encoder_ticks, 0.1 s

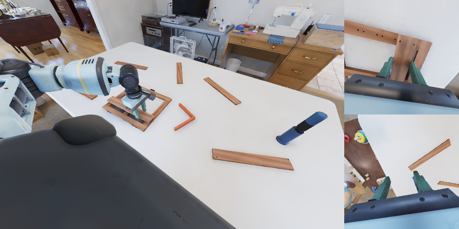R joints 142 68 -81 126 -77 102 -121, 415 -310 1049, 21 0 -98, 0 100 0, 62. L joints 106 78 -87 117 82 -81 134, 421 399 802, 0 0 -100, -100 -8 0, 44. Torso joints 354. Base. Head 35 50. Camera 195 44 1251, 53 37 -77, 57 -82 0
3667,2827,1126,3477,1177,3212,670,62,3249,2934,1061,3383,2976,1126,3577,44,354,0,0,2048,2445,2617

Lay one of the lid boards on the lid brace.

3667,2827,1126,3477,1177,3212,670,62,3241,2932,1057,3381,2968,1135,3579,38,354,0,0,2048,2445,2617
